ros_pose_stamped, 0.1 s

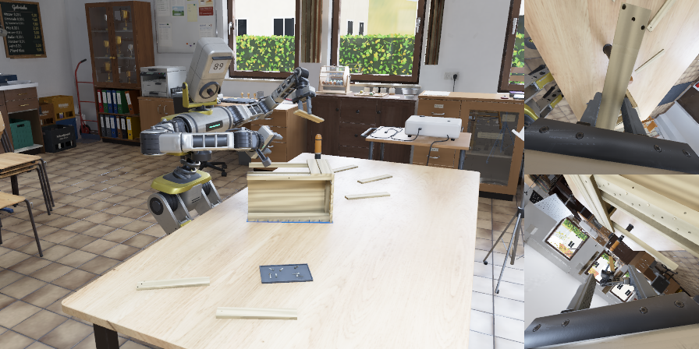R 467 -117 297, 0 97 -24, -57 -20 -79, 58. L 328 439 321, 33 -41 -85, 91 -8 40, 35. Base. Camera 1252 -1495 662, -50 82 -29, 86 52 0
right_pose: {position: {x: 0.4670, y: -0.1169, z: 0.2969}, orientation: {x: -0.752, y: 0.237, z: 0.185, w: 0.586}}
right_gripper: {position: 0.0581}
left_pose: {position: {x: 0.3276, y: 0.4393, z: 0.3207}, orientation: {x: 0.735, y: 0.621, z: -0.004, w: 0.274}}
left_gripper: {position: 0.0352}
base: {forward: 0.0000, left: 0.0000, turn_left: 0.000}

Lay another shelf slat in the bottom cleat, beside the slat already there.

right_pose: {position: {x: 0.4703, y: -0.0996, z: 0.2979}, orientation: {x: -0.715, y: 0.207, z: 0.186, w: 0.641}}
left_pose: {position: {x: 0.3371, y: 0.3919, z: 0.3423}, orientation: {x: 0.758, y: 0.561, z: -0.010, w: 0.334}}
left_gripper: {position: 0.0252}
base: {forward: -0.0002, left: 0.0000, turn_left: 0.000}
